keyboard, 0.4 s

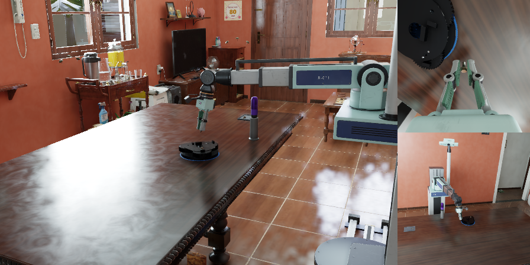R 0 488 1773, -18 98 -10, -52 -1 86, 13. Base. Camera 578, -1 28 96, 100 2 0

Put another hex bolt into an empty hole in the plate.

> a39 f6 s67 i3 e3 l5 x13
